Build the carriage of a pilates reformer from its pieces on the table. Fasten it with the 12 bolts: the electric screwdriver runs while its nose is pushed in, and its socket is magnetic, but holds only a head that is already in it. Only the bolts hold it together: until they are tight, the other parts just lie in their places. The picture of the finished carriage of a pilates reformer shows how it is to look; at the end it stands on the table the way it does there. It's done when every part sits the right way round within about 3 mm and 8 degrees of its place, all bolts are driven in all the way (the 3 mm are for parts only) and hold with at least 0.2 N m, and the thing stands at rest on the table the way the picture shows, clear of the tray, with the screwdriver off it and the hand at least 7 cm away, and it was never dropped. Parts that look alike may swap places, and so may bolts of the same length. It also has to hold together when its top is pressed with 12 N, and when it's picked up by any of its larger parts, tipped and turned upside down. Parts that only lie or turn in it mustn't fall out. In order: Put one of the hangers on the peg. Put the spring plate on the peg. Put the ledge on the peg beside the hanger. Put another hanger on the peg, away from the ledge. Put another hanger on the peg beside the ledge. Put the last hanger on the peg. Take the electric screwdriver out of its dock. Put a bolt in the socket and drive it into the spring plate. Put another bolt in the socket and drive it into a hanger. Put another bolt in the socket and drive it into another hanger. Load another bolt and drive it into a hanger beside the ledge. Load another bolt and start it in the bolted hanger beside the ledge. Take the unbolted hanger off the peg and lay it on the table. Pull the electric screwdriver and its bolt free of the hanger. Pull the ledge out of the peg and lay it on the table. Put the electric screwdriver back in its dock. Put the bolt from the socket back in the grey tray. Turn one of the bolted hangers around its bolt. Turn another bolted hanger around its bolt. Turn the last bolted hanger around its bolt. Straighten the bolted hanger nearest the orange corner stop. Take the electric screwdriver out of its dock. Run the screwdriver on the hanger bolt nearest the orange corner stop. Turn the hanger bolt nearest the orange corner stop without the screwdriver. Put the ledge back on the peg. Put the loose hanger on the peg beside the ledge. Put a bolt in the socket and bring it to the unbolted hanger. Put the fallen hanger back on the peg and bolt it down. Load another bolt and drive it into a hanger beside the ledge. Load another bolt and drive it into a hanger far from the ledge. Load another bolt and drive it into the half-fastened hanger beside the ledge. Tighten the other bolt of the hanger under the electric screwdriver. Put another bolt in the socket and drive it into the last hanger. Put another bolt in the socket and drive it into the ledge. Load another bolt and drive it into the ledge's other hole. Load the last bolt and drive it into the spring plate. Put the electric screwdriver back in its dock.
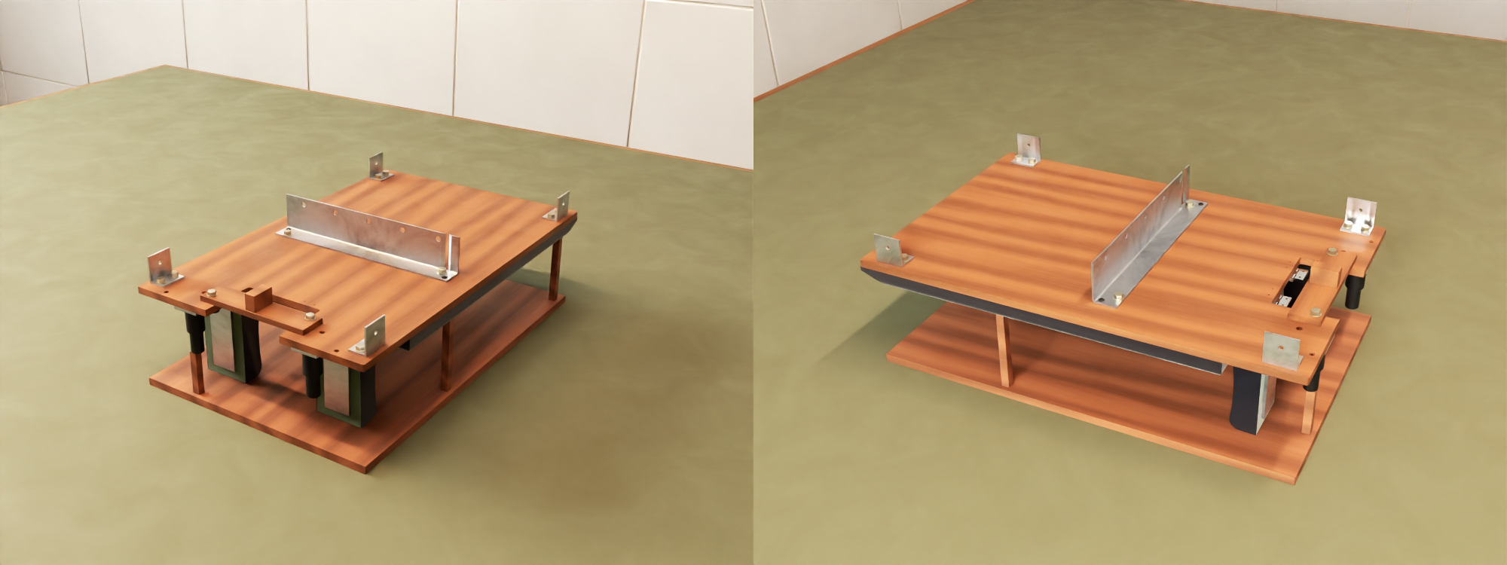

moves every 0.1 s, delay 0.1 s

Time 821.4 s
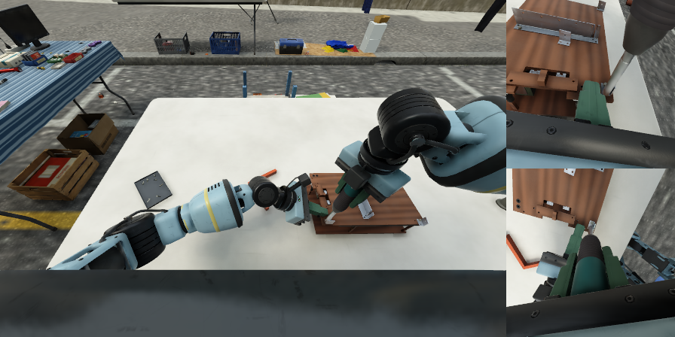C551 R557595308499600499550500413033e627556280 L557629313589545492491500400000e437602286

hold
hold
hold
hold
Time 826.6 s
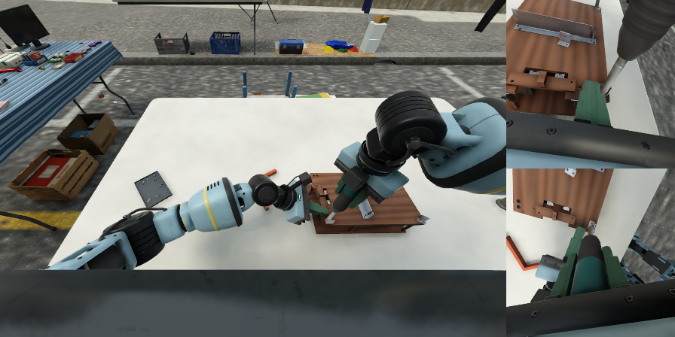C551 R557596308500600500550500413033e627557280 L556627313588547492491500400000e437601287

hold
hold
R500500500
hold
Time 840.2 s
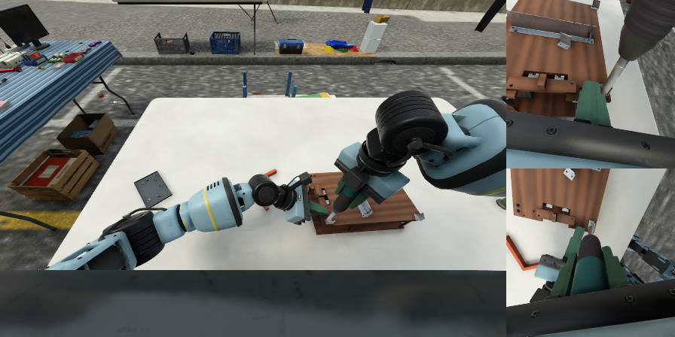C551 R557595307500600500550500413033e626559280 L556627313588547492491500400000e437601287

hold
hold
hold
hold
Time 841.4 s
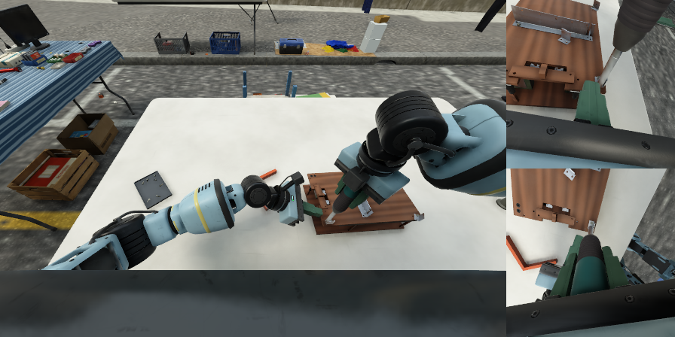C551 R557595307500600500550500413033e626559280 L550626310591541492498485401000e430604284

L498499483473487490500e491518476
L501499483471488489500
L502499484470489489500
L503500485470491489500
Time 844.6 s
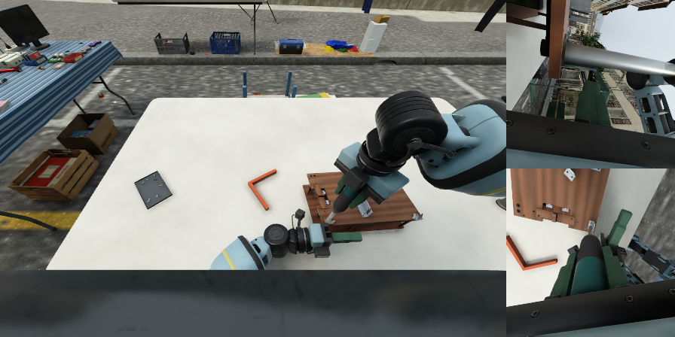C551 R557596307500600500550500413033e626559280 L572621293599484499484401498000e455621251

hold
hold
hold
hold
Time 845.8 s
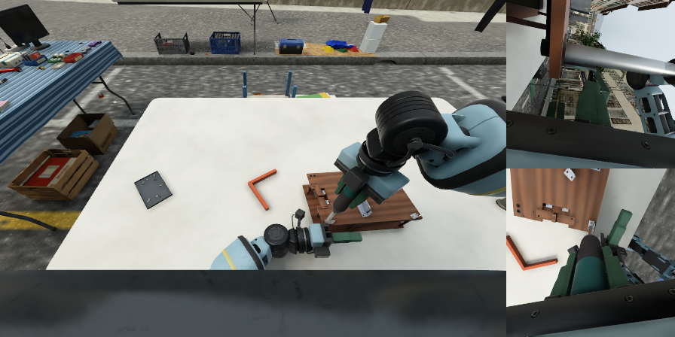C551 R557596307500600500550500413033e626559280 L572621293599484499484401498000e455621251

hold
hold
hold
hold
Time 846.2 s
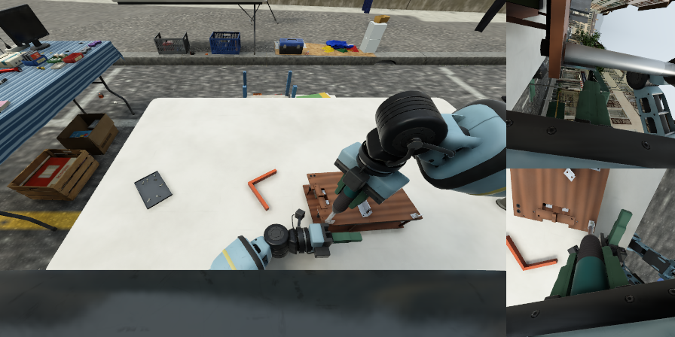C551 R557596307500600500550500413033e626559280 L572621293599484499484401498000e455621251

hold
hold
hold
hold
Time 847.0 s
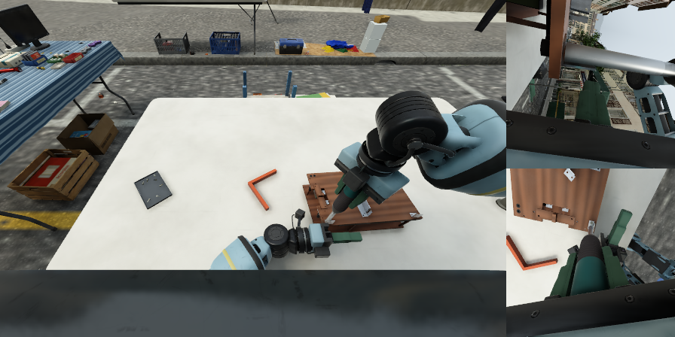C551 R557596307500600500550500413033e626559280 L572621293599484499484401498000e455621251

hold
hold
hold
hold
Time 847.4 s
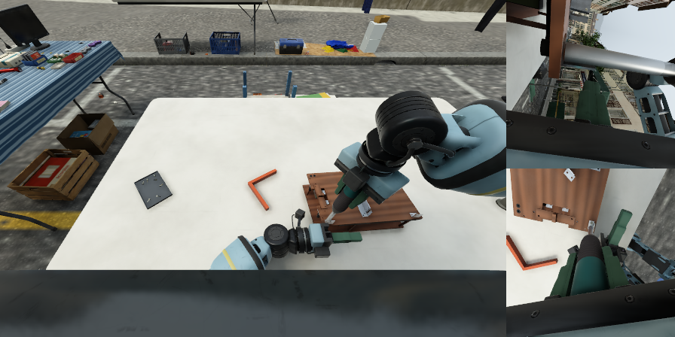C551 R557596307500600500550500413033e626559280 L572621293599484499484401498000e455621251

hold
hold
hold
hold
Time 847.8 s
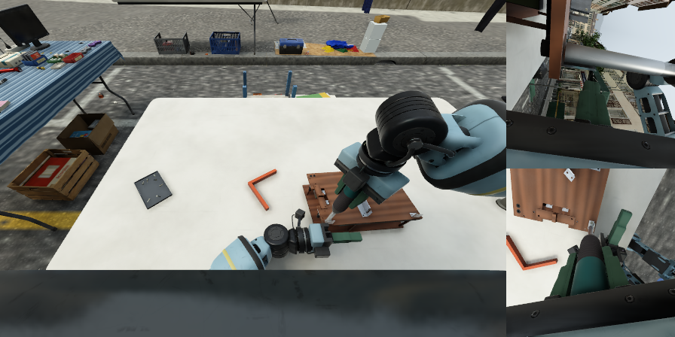C551 R557596307500600500550500413033e626559280 L572621293599484499484401498000e455621251

hold
hold
hold
hold
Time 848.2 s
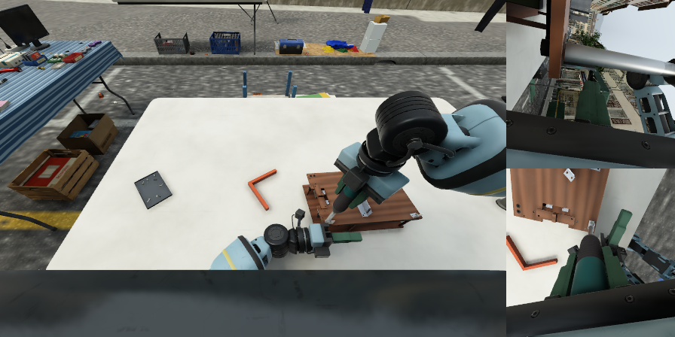C551 R557596307500600500550500413033e626559280 L572621293599484499484401498000e455621251

hold
hold
hold
hold
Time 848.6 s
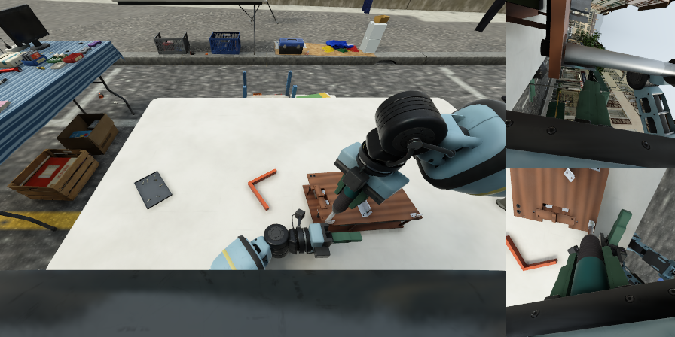C551 R557596307500600500550500413033e626559280 L572621293599484499484401498000e455621251

hold
hold
hold
hold
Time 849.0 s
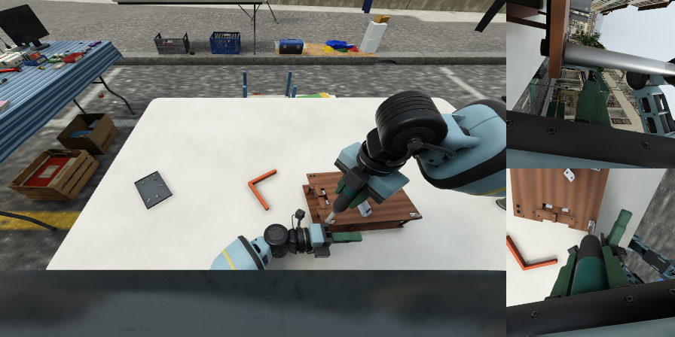C551 R557596307500600500550500413033e626559280 L572621293599484499484401498000e455621251

hold
hold
hold
hold
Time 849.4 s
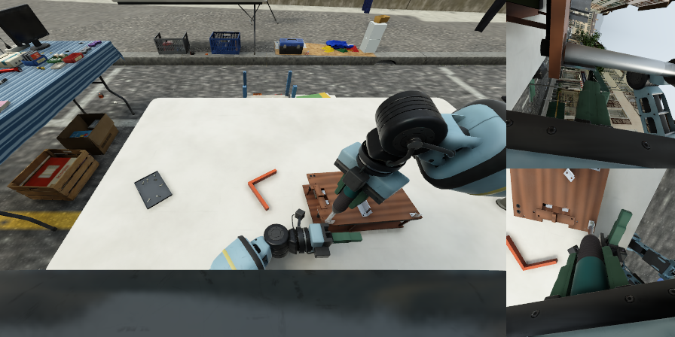C551 R557596307500600500550500413033e626559280 L572621293599484499484401498000e455621251

hold
hold
L499500500
L496501500
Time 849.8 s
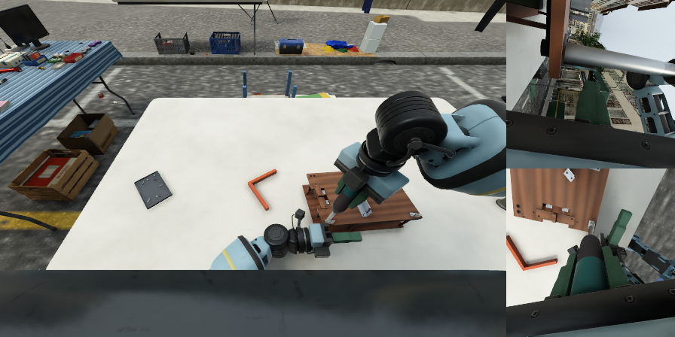C551 R557596307500600500550500413033e626559280 L572621293599484499484401498000e454621251

L491502500
L486502500
L480503500
L475504500
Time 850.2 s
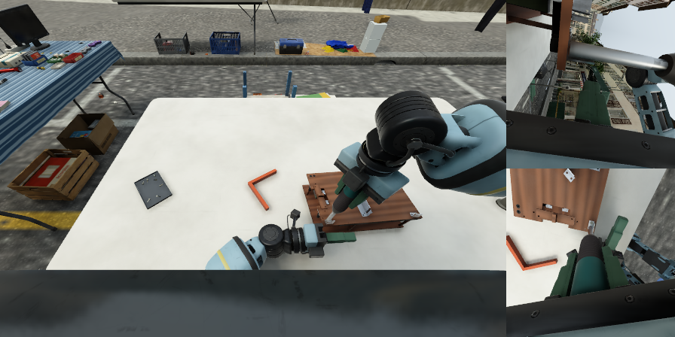C551 R557596307500600500550500413033e626559280 L565623293599484499484401498000e449622250

L473505501506499502500
L474505503516499506500e470500508
L478504506524499509500
L483504509529500511500
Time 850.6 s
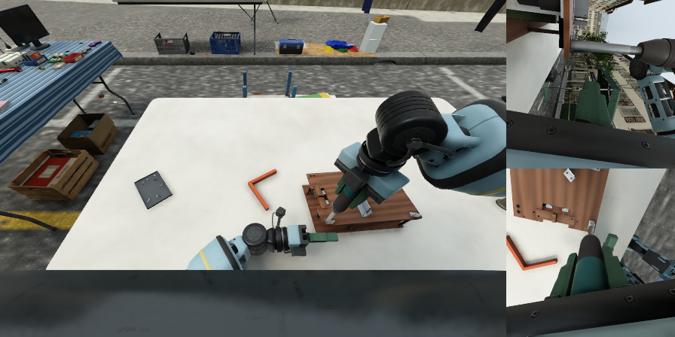C551 R557595308500600500550500413033e626559280 L556624295600492498492403478000e437622253

L488503510531501512500
L491502512532502512500
L493502512531504512500
L495502513531506512500
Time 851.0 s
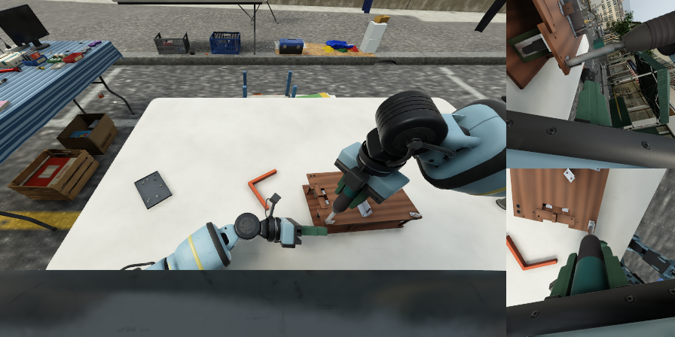C551 R557595307500600500550500413033e626559280 L552626300599511496506423436000e430618264

L496501514531507512500
L497500514531509511500
L498500514530510511500e499480530
L499501515529511511500
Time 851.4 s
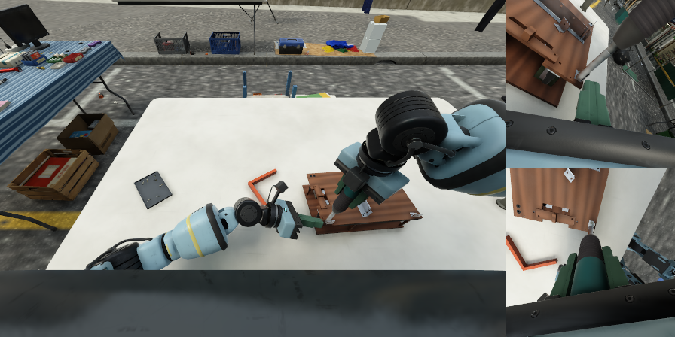C551 R557595307500600500550500413033e626559280 L550626307594532493505467406000e429610276

L501501516528512511500
L504501517526513510500
L509501514519510507500
L513502509510505504500
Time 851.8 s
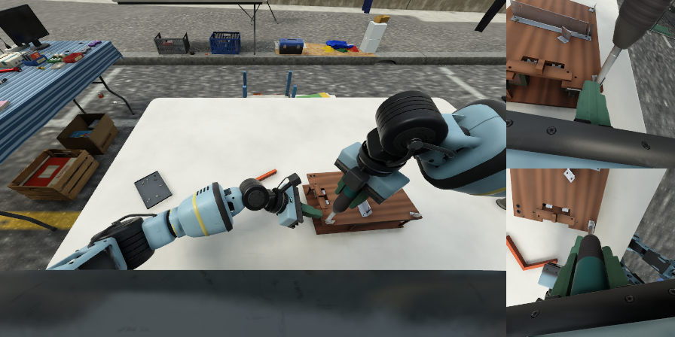C551 R557595307500600500550500413033e626559280 L552627313589545492492497400000e433602286

L513502503
L509501501
L505501500
hold
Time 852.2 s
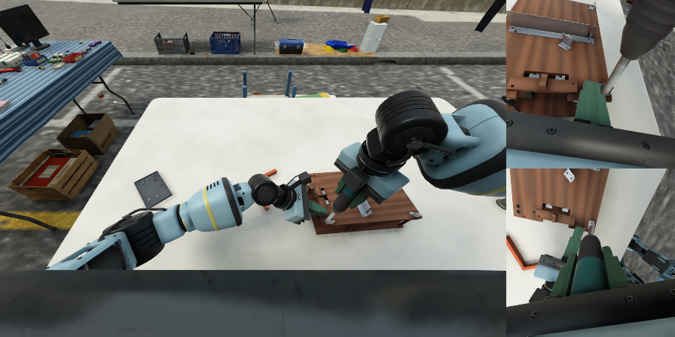C551 R557595307500600500550500413033e626559280 L556627314588547492491500400000e437601287

L501501500
L501500500
hold
hold
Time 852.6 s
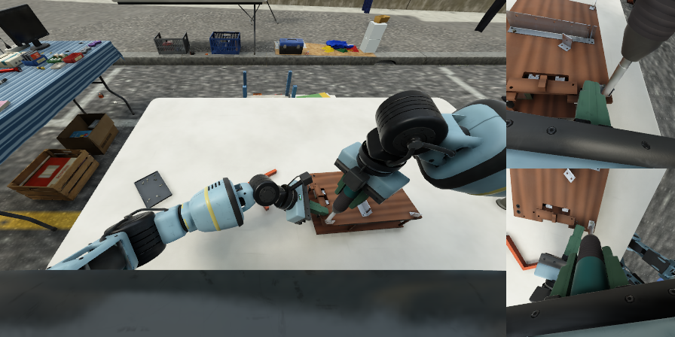C551 R557595307500600500550500413033e626559280 L557628313588547492491500400000e438602287

hold
hold
L500501500
Re501495500 L500502500
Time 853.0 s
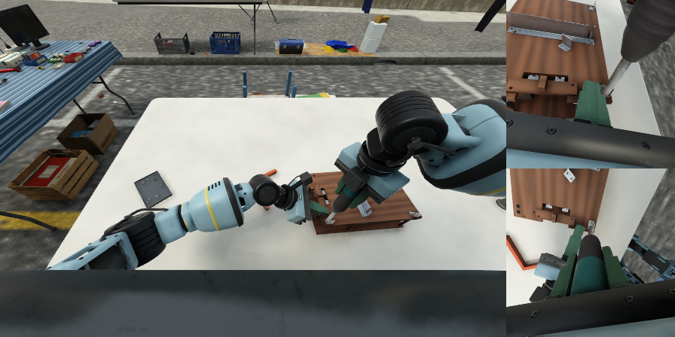C551 R557595307500600500550500413033e626559280 L557628314588547492491500400000e438602287

L500503499
L500504500
L500503500
hold
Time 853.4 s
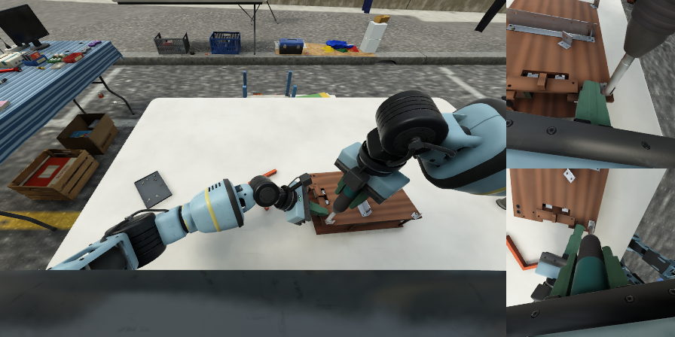C551 R557595307500600500550500413033e627558280 L557629314588547492491500400000e438602286

hold
hold
hold
hold
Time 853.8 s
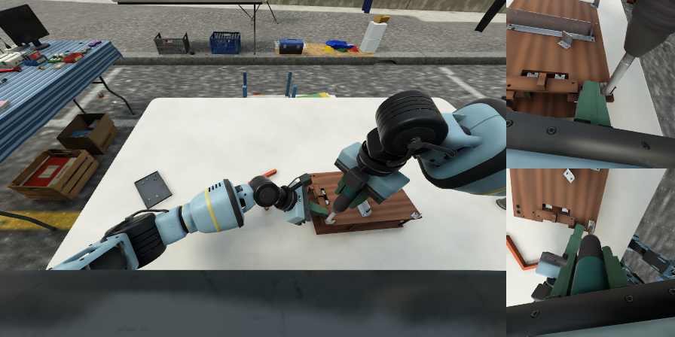C551 R557595307500600500550500413033e626558280 L557629313588547492491500400000e438602286

R499498501e499495502 L500501500
R498497502500500499500 L500503500
R498496504499500499500e495492507 L500504500
R497495505498500498500e494490508 L499505500e500498500
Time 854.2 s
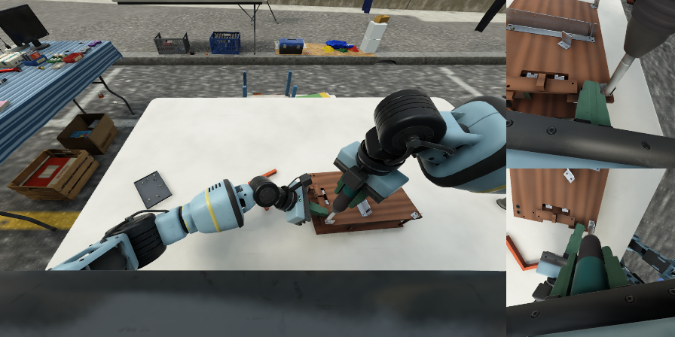C551 R556595308500600499550499413032e626556281 L557628313589546492491500400000e438602286

R498495505497500497500 L499507499
R498495506496500497500e492490509
R499496504 L499510499
hold
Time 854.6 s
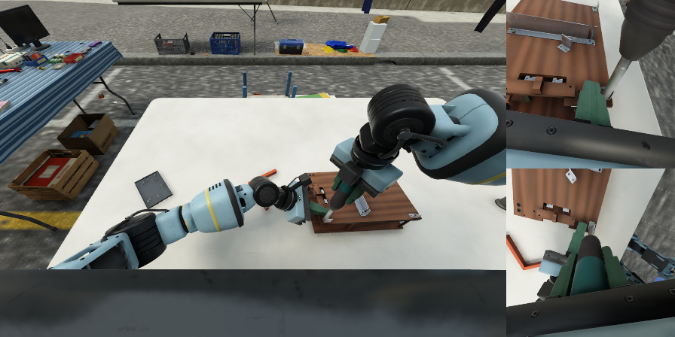C551 R555595310501600497550497413032e625553284 L557629314589544492491500400000e438602287

hold
hold
hold
R501497503
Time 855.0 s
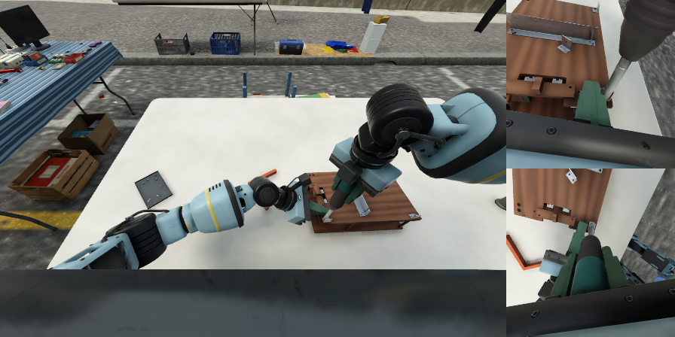C552 R556598304501600498550497414032e626557278 L559632308589544493491500400000e440606280

hold
hold
hold
R500498504496500497500 L498512500
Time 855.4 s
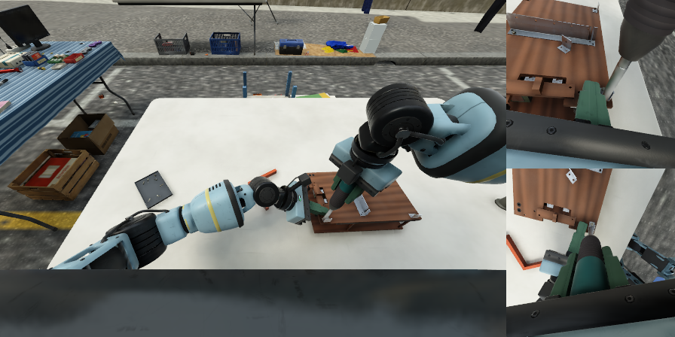C552 R556598304501600497550497414032e626557278 L559632308589544493492501400000e440606280

R500498505 L498513500
R499499505495500497500e492493510 L498514500
R499499506495501496500 L498515500
R499499506495501496500e490491511 L497516500
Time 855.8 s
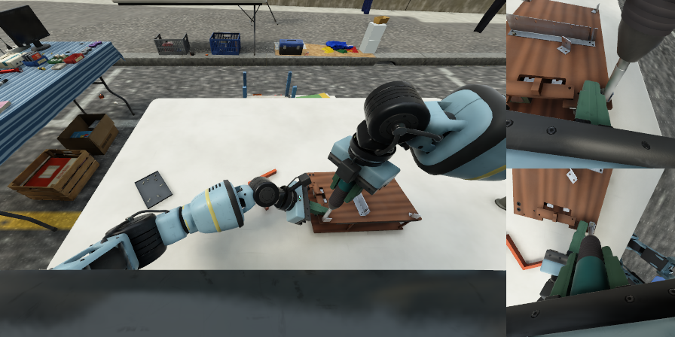C552 R555598305501600496550496413032e625555279 L559632308590544493492501400000e440606280

R500499507495500496500
hold
R502500505495500496500
R502500505
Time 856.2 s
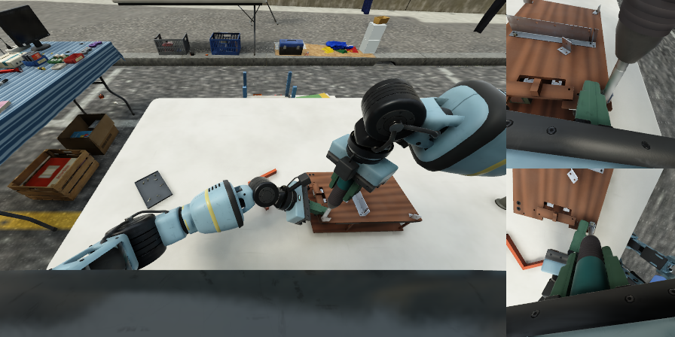C552 R555597305502600495550495414032e625553280 L559631308590543493492501400000e440606280

hold
hold
hold
hold
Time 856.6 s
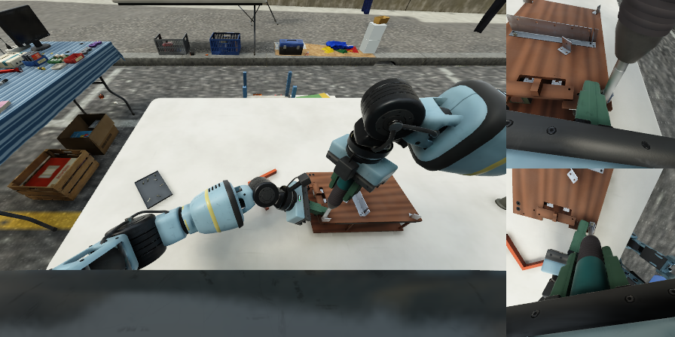C552 R555597305502600495550495414032e625553280 L559631308590543493492501400000e440606280

hold
R502499505 L498517501
R501497506496500496500 L498516501
R500496506496500496500 L498517500
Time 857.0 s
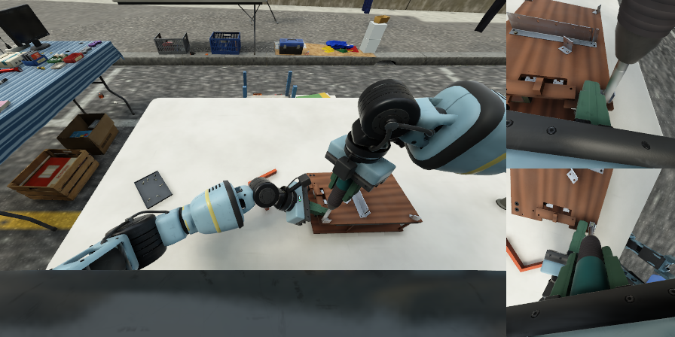C551 R554595312503600492550492414032e622550287 L558628314590543492491501400000e438602286

R500497506496500496500 L497518500
R500497506496500496500e490492509 L497519500
R500497506496500496500
R500497506496500496500e491492509
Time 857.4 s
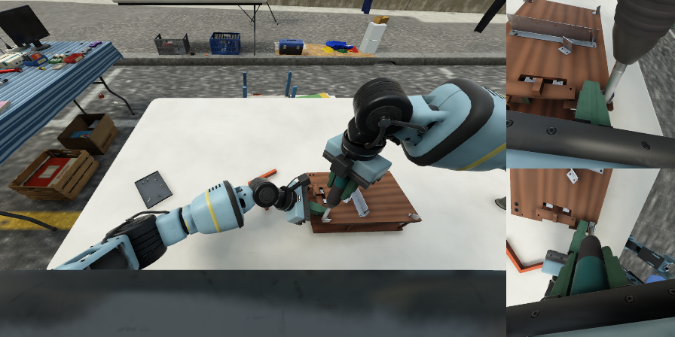C552 R555598306504600491550490414032e623552282 L559632308590543493492501400000e440606280

L497520499
hold
hold
hold
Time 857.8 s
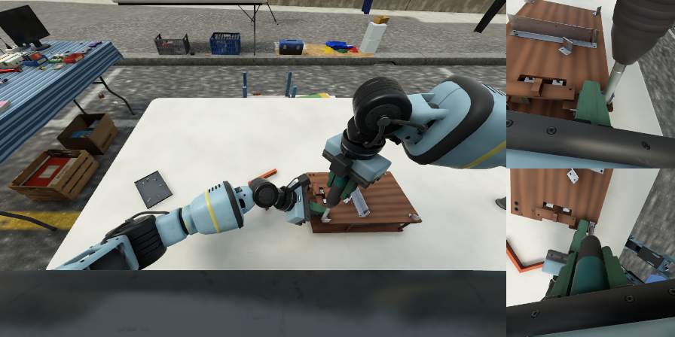C552 R554598306504600491550490414032e623551282 L559632308590543493492501400000e440606280

hold
R502497505
hold
R501497505495500495500 L497520500
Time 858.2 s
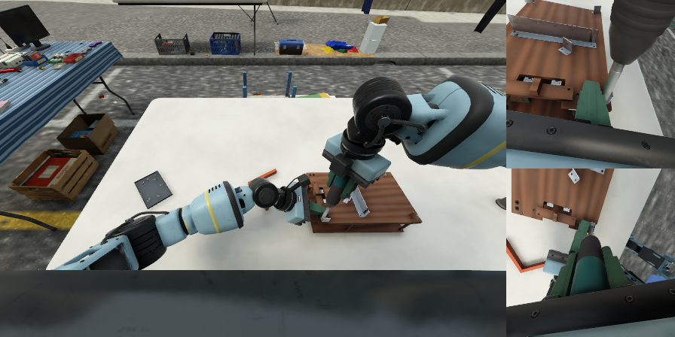C551 R553595313504600491550491414032e621548288 L558628314590543492491501400000e438603286

R501497506 L497521500
R500497507494500495500 L497522500
R500498507493500495500e487492511 L497523500
R500498507493500495500
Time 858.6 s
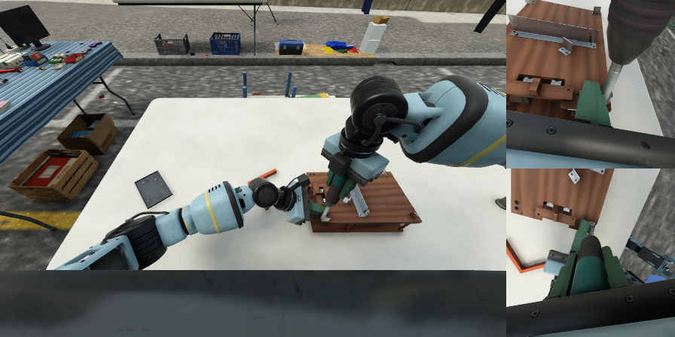C552 R554598308505599490550489414033e622551283 L559632308590542493492501400000e440606279

R500498507492500495500e487490512 L498524499
hold
hold
R502497505495500496500
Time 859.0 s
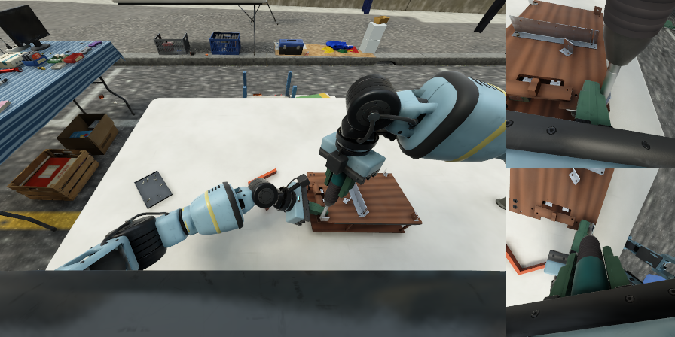C551 R552595314506599488549487414034e619545290 L557629314591542493491501400000e438603286

hold
hold
R501497506
hold
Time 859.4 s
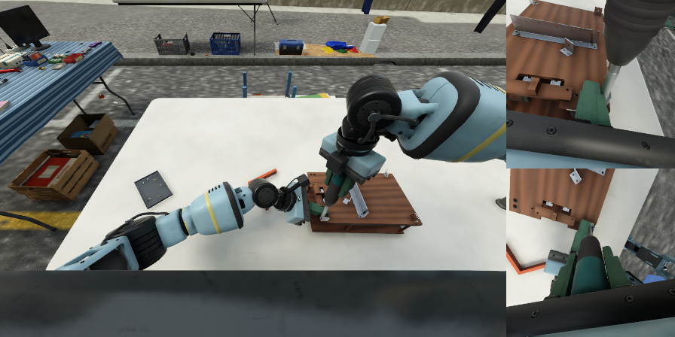C552 R554598308506599489550487414034e621548284 L559632308591542493492501400000e440607279

hold
hold
R501498507493500495500 L498525500
R500499508 L498526500
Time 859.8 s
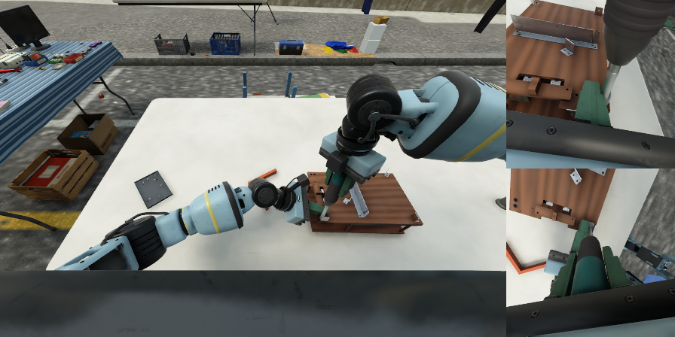C552 R554598308506599488550487414034e620549285 L559632308591542493492501400000e440607279

R500500508492500494500 L498527499
R500499508491500494500
R500496508492500495500 L498525498
R499495507
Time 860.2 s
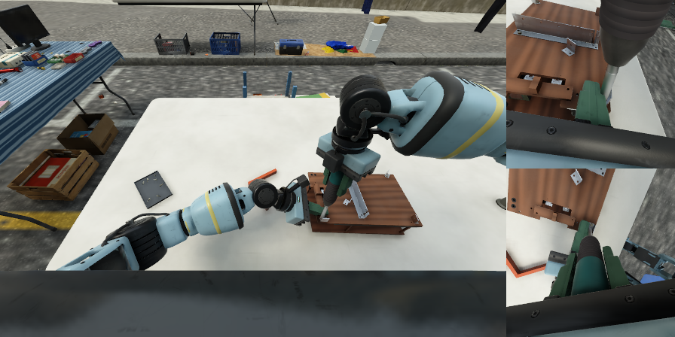C551 R552595315508598485549483415034e617545292 L557629314591541493491501400000e438603286

hold
R501497506493500496500
hold
hold
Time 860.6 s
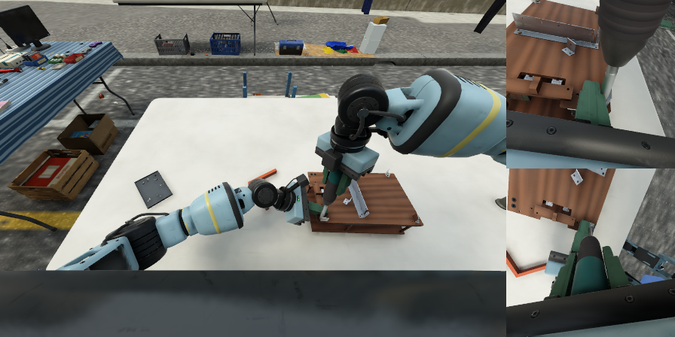C552 R553599310508598484549482415033e618549287 L559633308591541493492501400000e440607279

R501497506
hold
R501495505
hold
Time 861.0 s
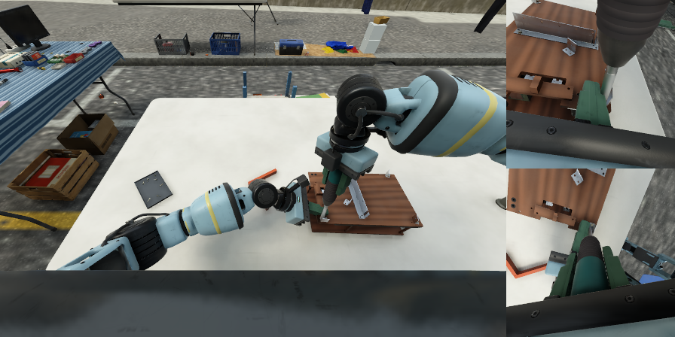C552 R553598309509598484549482415033e618549287 L559632308591541493492501400000e440607279

hold
hold
hold
hold
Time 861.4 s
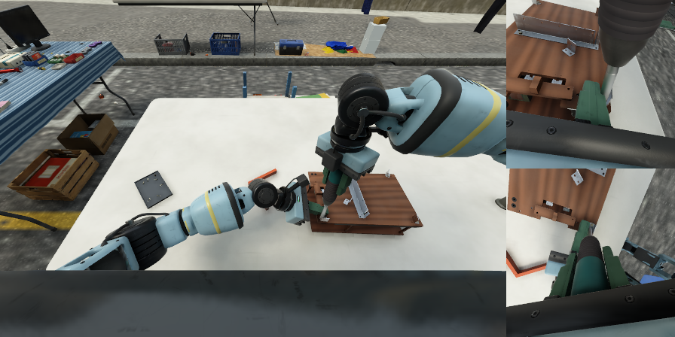C552 R553598309509599485549483415034e618549287 L559632308591541493492502400000e440607279

hold
hold
hold
hold
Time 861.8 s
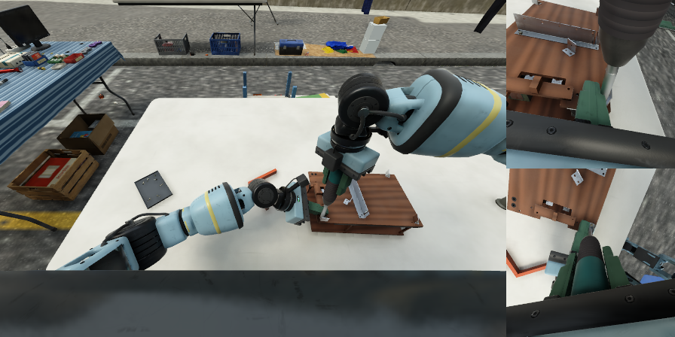C552 R553598309508598485549483415034e618549287 L559632308591541493492502400000e440607279

hold
hold
hold
hold
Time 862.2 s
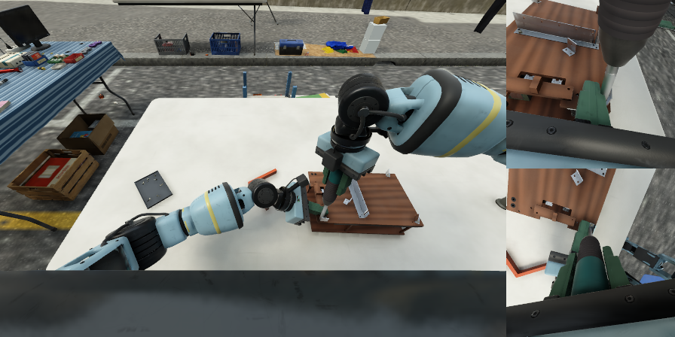C552 R553598309508598485549483415034e618549287 L559632308591541493492502400000e440607279

hold
hold
hold
hold
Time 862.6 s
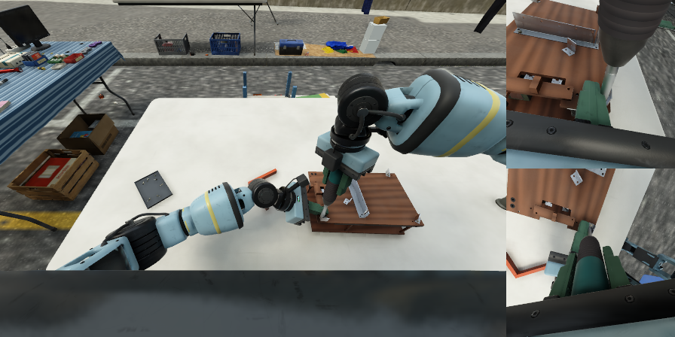C552 R553598309509598485549482415034e618549287 L559632308591541493492502400000e440607279

hold
hold
hold
hold
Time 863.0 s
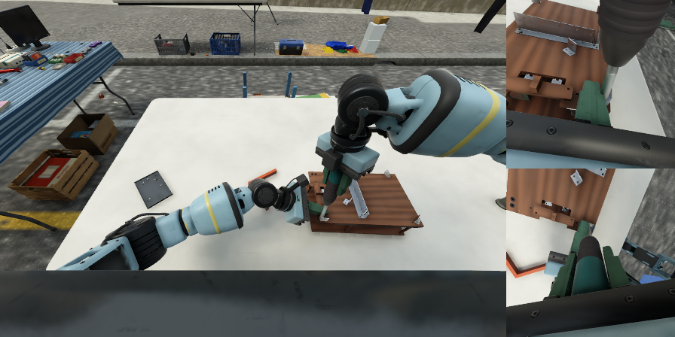C552 R553598309509598484549482415035e618549287 L559632308591541493492502400000e440607279

hold
hold
hold
hold
